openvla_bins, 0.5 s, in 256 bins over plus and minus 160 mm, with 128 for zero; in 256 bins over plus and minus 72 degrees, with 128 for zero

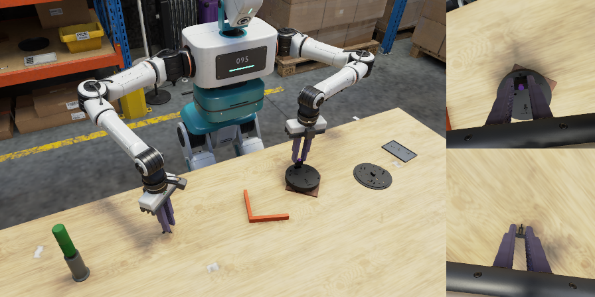R -171 240 1090, 10 79 61, -44 59 -68, 17. L 277 33 1265, -1 76 65, 97 -15 20, 25. Base. Camera 927, 0 -76 -65

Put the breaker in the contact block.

128 131 130 128 129 128 34 128 128 128 128 128 128 30 128 128 128
